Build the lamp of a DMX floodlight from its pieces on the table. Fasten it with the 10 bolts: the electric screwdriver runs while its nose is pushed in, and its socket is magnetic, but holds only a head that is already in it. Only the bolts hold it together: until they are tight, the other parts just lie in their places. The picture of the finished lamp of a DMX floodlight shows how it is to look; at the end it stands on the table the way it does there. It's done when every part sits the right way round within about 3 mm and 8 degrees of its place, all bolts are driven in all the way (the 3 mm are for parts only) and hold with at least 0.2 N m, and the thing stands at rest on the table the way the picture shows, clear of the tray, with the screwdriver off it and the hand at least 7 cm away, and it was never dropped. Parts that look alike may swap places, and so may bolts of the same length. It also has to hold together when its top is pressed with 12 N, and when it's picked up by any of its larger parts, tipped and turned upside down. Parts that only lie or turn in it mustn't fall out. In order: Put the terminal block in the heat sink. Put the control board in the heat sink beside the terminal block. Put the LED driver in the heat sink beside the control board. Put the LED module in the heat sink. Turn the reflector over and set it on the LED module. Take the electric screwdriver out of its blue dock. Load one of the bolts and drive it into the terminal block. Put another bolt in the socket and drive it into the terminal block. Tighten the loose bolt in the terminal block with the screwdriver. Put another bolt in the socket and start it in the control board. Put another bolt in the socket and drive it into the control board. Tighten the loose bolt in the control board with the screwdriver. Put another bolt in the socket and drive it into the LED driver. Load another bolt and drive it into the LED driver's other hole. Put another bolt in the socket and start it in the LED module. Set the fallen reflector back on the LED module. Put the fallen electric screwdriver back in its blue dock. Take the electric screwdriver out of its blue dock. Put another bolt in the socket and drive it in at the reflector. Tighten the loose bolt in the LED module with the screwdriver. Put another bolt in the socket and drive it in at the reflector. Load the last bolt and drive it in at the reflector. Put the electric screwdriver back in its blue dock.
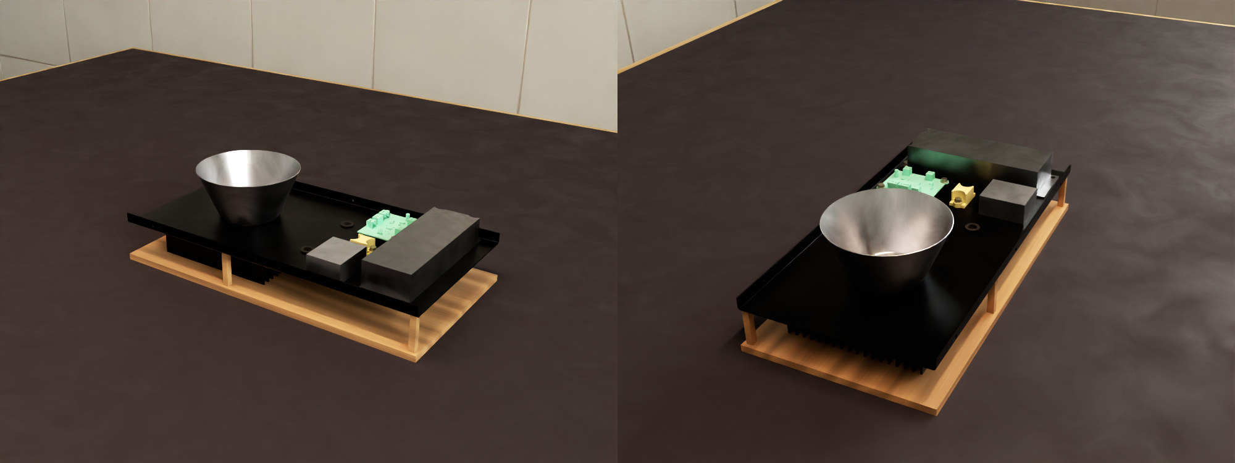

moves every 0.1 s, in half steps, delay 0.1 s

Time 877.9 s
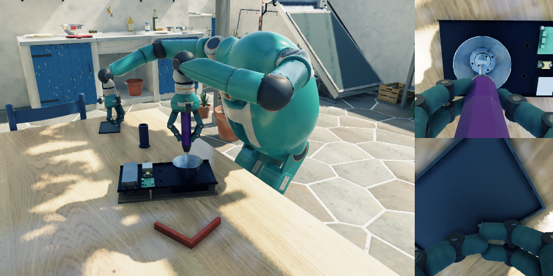C523 R391643625515599493534501594000t500495628i512504630m488504630e441561669 L483604497501600498401501486022t500520645i512481645m488481645e541555453

hold
hold
hold
hold
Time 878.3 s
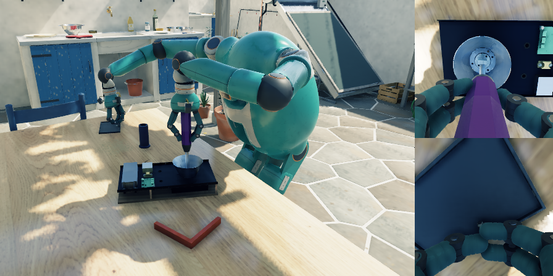C523 R391643625515599493534501594000t500495628i512504630m488504630e441561669 L483604497501600498401501486022t500520645i512481645m488481645e541555453

hold
hold
hold
hold
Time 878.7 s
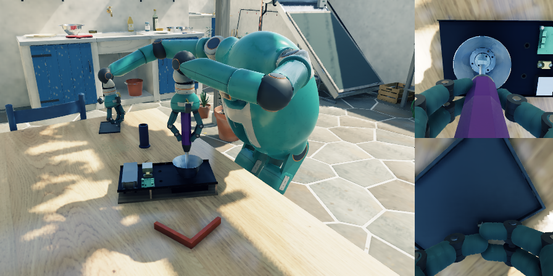C523 R391643625515599493534501594000t500495628i512504630m488504630e441561669 L483604497501600498401501486022t500520645i512481645m488481645e541555453

hold
hold
hold
hold
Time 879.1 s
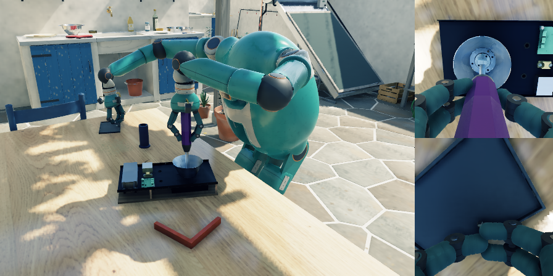C523 R391643625515599493534501594000t500495628i512504630m488504630e441561669 L483604497501600498401501486022t500520645i512481645m488481645e541555453

hold
hold
hold
hold
